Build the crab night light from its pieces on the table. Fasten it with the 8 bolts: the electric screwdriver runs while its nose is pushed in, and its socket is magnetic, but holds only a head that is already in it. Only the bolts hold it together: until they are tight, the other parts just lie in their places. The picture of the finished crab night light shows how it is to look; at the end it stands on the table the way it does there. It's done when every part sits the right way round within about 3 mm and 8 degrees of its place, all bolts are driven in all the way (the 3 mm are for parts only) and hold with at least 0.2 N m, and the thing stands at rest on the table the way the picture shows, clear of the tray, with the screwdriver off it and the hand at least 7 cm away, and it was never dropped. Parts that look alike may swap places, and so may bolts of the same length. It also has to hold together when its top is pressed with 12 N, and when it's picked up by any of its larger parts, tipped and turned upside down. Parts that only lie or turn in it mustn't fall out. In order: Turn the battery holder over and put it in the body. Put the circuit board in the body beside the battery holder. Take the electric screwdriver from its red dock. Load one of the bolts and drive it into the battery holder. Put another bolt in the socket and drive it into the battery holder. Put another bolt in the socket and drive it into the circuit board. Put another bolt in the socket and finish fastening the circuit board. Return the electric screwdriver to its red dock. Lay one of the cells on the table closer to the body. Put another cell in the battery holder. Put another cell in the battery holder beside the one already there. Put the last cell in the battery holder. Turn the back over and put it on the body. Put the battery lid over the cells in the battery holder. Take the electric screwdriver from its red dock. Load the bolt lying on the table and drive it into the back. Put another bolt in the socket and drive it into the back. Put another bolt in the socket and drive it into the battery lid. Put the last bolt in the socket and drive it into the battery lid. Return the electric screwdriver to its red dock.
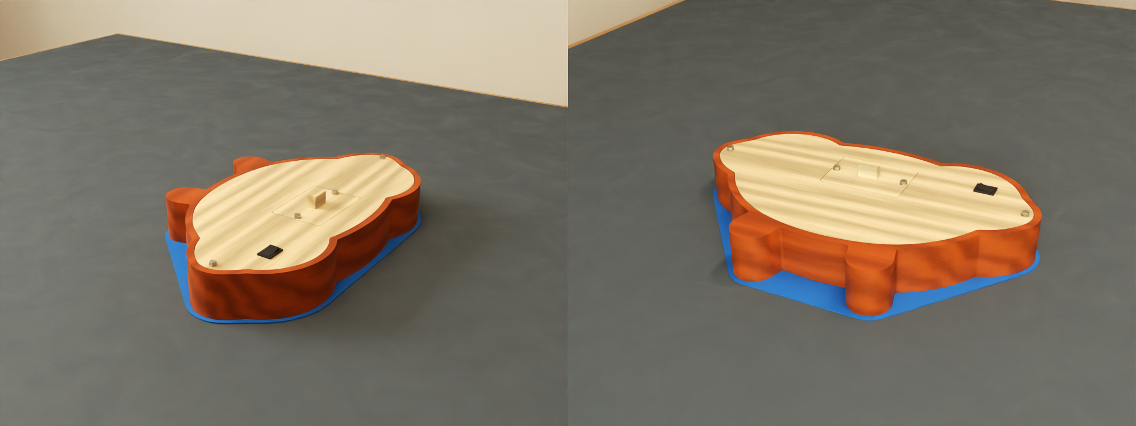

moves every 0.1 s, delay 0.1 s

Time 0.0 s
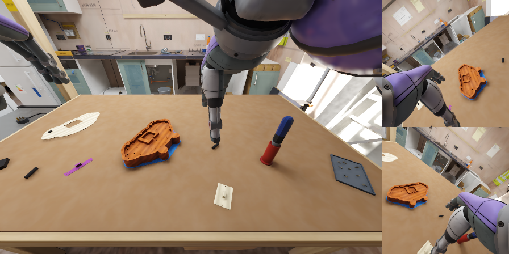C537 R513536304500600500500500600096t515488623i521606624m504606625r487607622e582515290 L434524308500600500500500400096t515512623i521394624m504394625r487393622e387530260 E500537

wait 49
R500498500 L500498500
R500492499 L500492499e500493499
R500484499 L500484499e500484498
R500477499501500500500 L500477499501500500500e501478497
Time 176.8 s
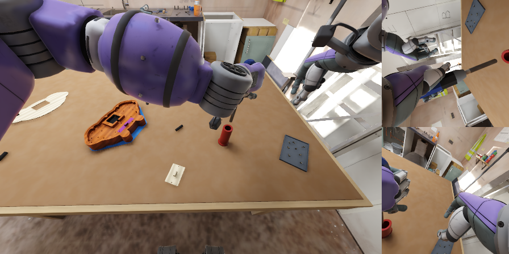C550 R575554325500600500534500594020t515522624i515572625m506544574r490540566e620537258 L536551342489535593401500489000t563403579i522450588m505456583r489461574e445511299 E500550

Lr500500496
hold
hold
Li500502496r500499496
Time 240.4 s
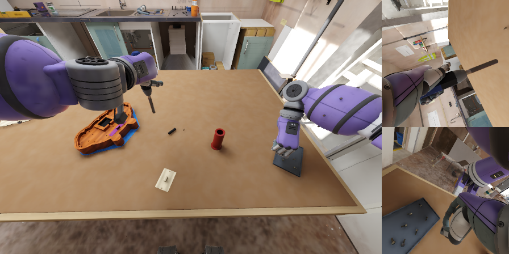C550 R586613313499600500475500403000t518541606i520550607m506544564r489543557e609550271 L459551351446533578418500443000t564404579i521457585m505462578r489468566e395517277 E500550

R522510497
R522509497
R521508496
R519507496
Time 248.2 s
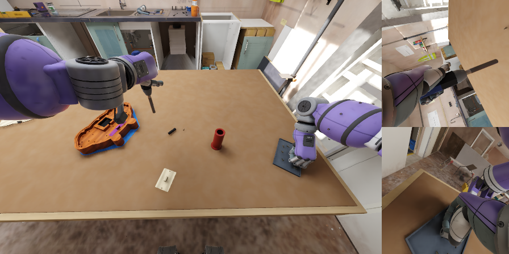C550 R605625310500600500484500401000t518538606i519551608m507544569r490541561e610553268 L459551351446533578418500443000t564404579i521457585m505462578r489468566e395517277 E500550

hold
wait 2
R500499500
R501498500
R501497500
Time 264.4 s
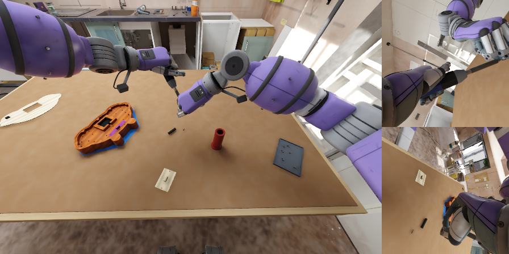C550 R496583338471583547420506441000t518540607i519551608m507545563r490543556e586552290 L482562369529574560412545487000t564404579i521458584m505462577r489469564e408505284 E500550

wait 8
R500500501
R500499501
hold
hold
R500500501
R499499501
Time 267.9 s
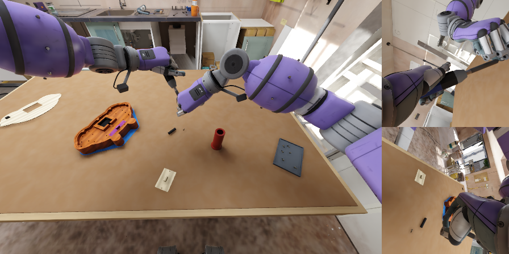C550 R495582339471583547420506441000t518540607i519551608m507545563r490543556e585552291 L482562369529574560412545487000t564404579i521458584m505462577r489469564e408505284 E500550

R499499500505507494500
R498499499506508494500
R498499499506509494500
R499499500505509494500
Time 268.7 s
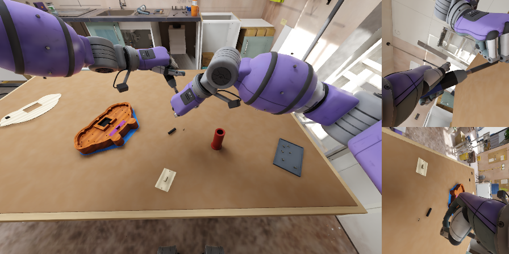C550 R496582339498578563412528462000t518540607i519551608m507545563r490543556e584547293 L482562369529575560412545487000t564404579i521458584m505462577r489469564e408505284 E500550

R500500500505508494500
R499500500505508493500
R498500500505507494500
R499500499
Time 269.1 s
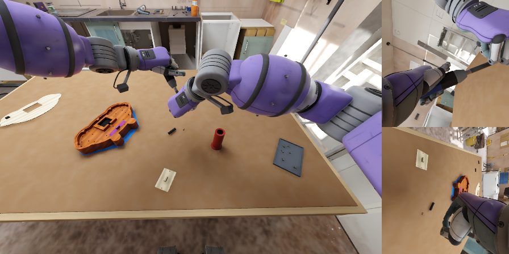C550 R496582340513572568411538476000t518540607i519552608m507545563r490543556e580545295 L482563369529575560412545487000t564404579i521458584m505462577r489469564e408505284 E500550

hold
hold
hold
hold
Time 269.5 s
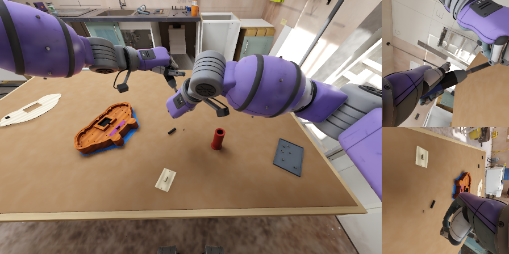C550 R496582340517570569411541480000t518540607i519551608m507545563r490543556e579545296 L482562369529575560412545487000t564404579i521458584m505462577r489469564e408505284 E500550

R500500500
hold
hold
R500501499
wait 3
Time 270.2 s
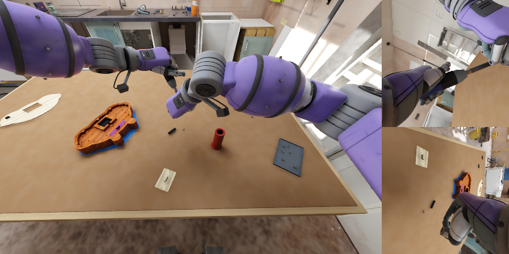C550 R496582339517570569411541480000t518540607i519551608m507545563r490543556e579545296 L482563369529574560412545487000t564404579i521458584m505462577r489469564e408505284 E500550

hold
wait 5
Rt501510495i503487490
Rt500507497i502489492
Rt500505498i502491493
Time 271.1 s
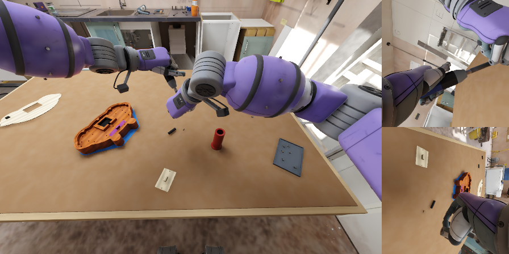C550 R496582339517570569411541480000t518540607i519551608m507545563r490543556e579545296 L482563369529574560412545487000t564404579i521458584m505462577r489469564e408505284 E500550

Rt500503499i501493494
Ri501494495
Rt501502499i501495496m500500501r500500501
Ri501496497m500499502r500499502
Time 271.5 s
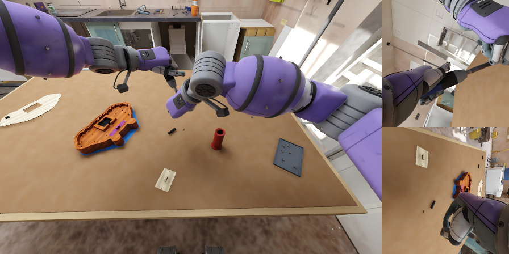C550 R496582339517570569411541480000t517539607i519552609m507545563r490543556e579545296 L482562369529574560412545487000t564404579i521458584m505462577r489469564e408505284 E500550

Rt501501499m500499503r500499503
Ri500497498m500499504r500499503
Ri500498499r500499503
Rt500502499m500500503r500499503
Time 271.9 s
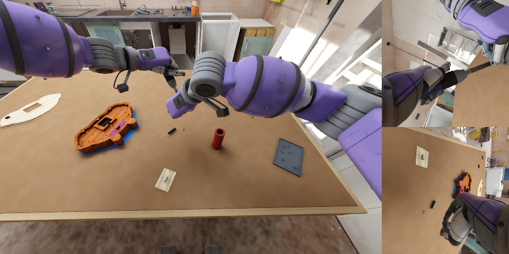C550 R496582339517570569411541480000t518538607i520551608m507544567r490542559e579545296 L482562369529574560412545487000t564404579i521458584m505462577r489469564e408505284 E500550

Rm500500502
Rm500500502
Rr500500501
Rm500500501
Rr500500501
Rm500500501
hold
hold
hold
Ri500499499
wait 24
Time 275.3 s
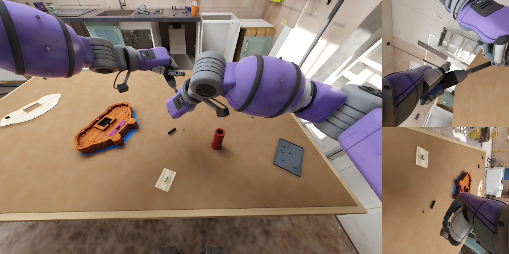C550 R496582339517570569411541480000t518539607i519552608m507544571r490541563e579545296 L482562369529574560412545487000t564404579i521458584m505462577r489469564e408505284 E500550

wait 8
L499498500
L496493504
L493488508e503494500
L490486509500500501500
R500501500 L486487508500498502500
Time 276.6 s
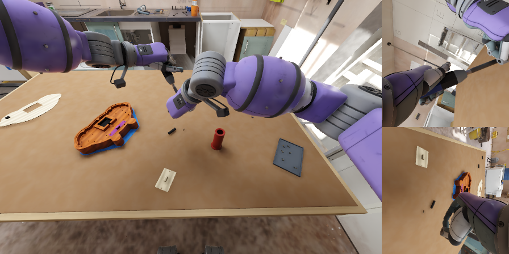C550 R496582339517570569411541480000t518539606i519551607m507544571r490541563e579545296 L480559371529574560412545487000t564404579i521458584m505462577r489469564e409504284 E500550

L480491503501496504500
R500500499 L472497499502493506500
R499495495 L463502494503490508500
R499492491499500500500 L458503492504488510500
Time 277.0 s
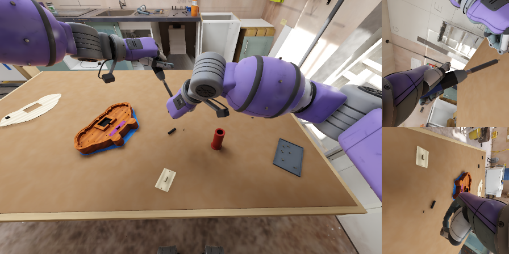C550 R496583339517570569411541480000t518539606i519551607m507544571r490541563e579545295 L471557373521574563410541482000t564404579i521458584m505462577r489469564e406500281 E500550

R504493488498499500500 L457505490505488511500
R512498489496498500500 L459506491505488511500
R525505489493496500500 L459507492504488511500
R536511489491495500500 L457507492504487511500e477518477
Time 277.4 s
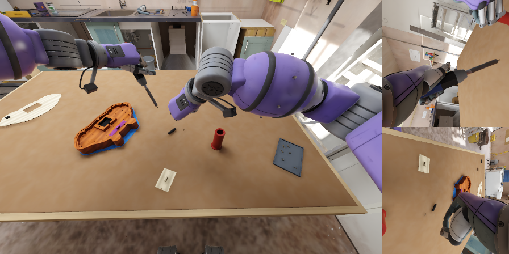C550 R498580335516572567412541477000t518539606i519551607m507544571r490541563e582544295 L452559370498571571409529469000t564404579i521458584m505462577r489469564e395503271 E500550

R540514489490494500500 L459506492504488511500
R542515488488493499500e533498477 L457507491504488511500e479529478
R542515488488493499500 L457506492505488511500
R542516489488494500500 L456507491504488511500e485527478
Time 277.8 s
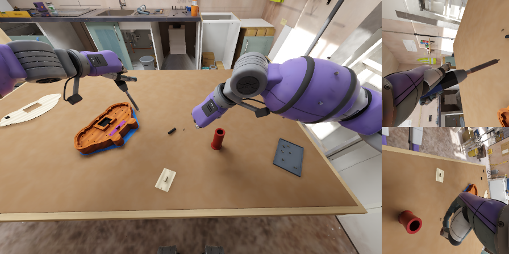C550 R517587329509583556415536461000t518539606i519551607m507544571r490541563e596545286 L430562366471562573414515452000t564404579i521458584m505462577r489469564e385513261 E500550

R544516488488494500500e525501476 L456506492505487511500
R545515488488494499500 L456507492505487511500
R543515489489494499500 L458505494505488510500
R543519488488493500500 L457510493504488510500
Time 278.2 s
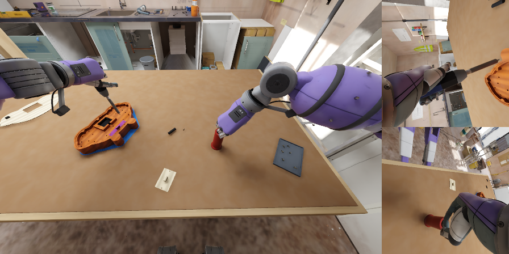C550 R536594323505591541419528448000t518539606i519551607m507544571r490541563e607544275 L410565362448549569422506437000t565404579i521458584m505462577r489469564e380522252 E500550

R544516488488493500500 L459506494505488510500
R544516488489494499500 L463506494504489509500
R544516488489494499500 L473507496503492507500
R542516489488493499500e505498492 L484508497501495504500
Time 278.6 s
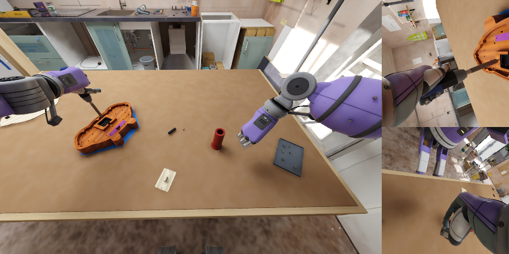C550 R552600318502596527424519437000t518539606i519551607m507544571r490541563e614545267 L393567360432537563432500427000t565404579i521458584m505462577r489469564e378526247 E500550

R541516490488493499500 L493508498
R542516490489494499500 L498508499500499500500
R541516489490494499500 L501505500
R537514490491495499500
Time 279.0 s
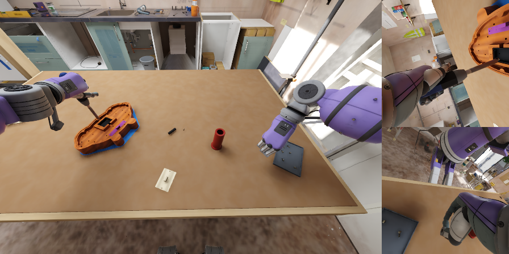C550 R571608312500599510431507428000t518539606i519551607m507544571r490541563e615546263 L389571359428534560436499423000t565404579i521458584m505462577r489469564e378528247 E500550

R531512491493496499500
R525510493496498499500
R523510494
R523510493
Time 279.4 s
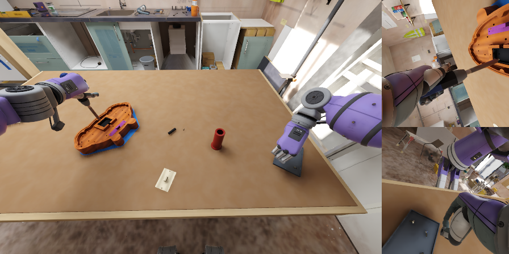C550 R586614308500600500436500423000t518539606i519551607m507544571r490541563e616547262 L389571359428534560436499423000t565404579i521458584m505462577r489469564e378528248 E500550

R523510492500499500500
R521510493
R518510494
R515508495e502497497
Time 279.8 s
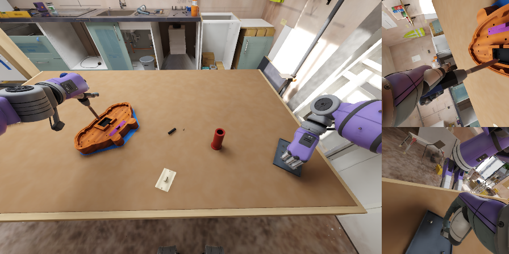C550 R595618305500600500436500423000t518539606i519551607m507544571r490541563e617548259 L389571359428534560436499423000t565404579i521458584m505462577r489469564e378528248 E500550

R509504497
hold
hold
hold
hold
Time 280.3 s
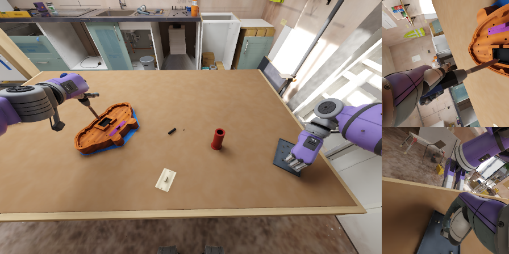C550 R598620304500600500436500423000t518539606i519551607m507544571r490541563e618547258 L389571359428534560436499423000t565404579i521458584m505462577r489469564e378528248 E500550

hold
hold
hold
hold
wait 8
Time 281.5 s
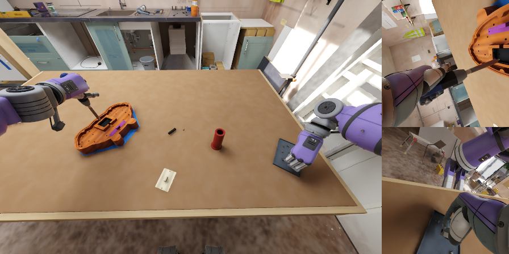C550 R598620304500600500436500423000t518539606i519551607m507544571r490541563e618547258 L389571359428534560436499423000t565404579i521458584m505462577r489469564e378528248 E500550

hold
hold
hold
hold
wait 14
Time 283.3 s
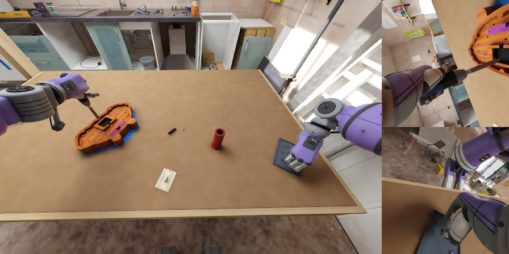C550 R598620304500600500436500423000t518539606i519551607m507544571r490541563e618547258 L389571359428534560436499423000t565404579i521458584m505462577r489469564e378528248 E500550

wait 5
R501501499r500500501 L500501500
R504503497t500499500i500502500m499500501 L500508499
R506506494t500496500i499506500m499500502r500499503 L500514499
R506508494t500495500i499509500r500499503 L499515499
R504508496m500500502 L500512499
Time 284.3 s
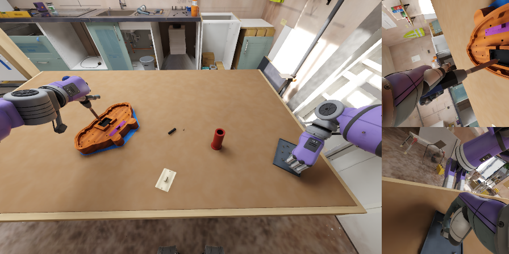C550 R600621303500600500436500423000t518538606i519553607m506544571r490541564e618547258 L389575359428534560436499423000t565404579i521458584m505462577r489469564e378529248 E500550

R502508498t500497500m500500502 L500509499
R501507499 L500506499
L500504500
L500502500
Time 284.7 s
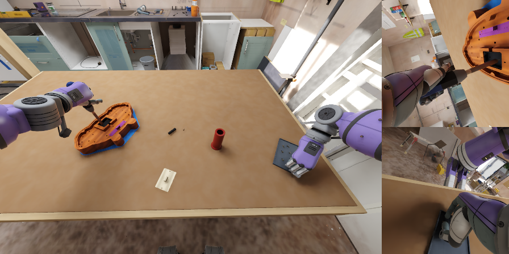C550 R601624301500600500436500423003t518534606i518560607m506544574r490540566e618548257 L388579358428534560436499423000t565404579i521458584m505462577r489469564e378530249 E500550

Ri500500501 L500501500
L500501500
Ri499501502 L500502500
L501502500
